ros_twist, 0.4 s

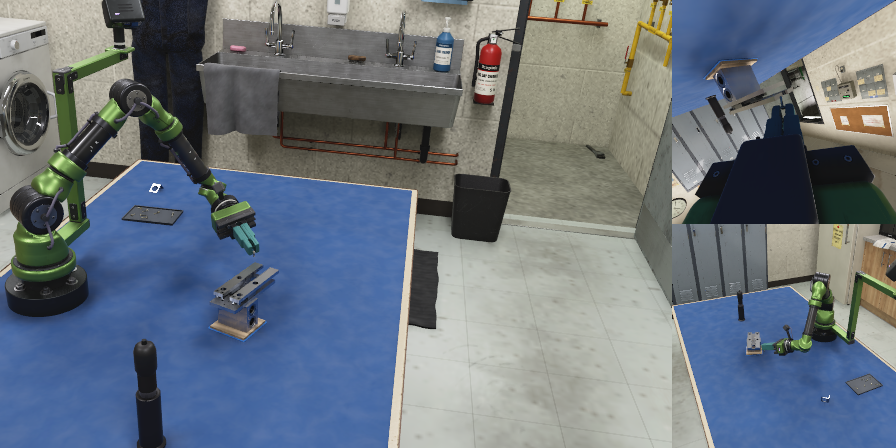R 434 136 117, 64 -70 -30, 76 61 20, 6. Camera 770 -1210 832, -10 90 -42, 99 14 6

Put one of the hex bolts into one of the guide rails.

twist: {linear: {x: 0.058, y: -0.176, z: 0.050}, angular: {x: -0.68, y: -0.03, z: -0.01}}
gripper: {position: 0.000}
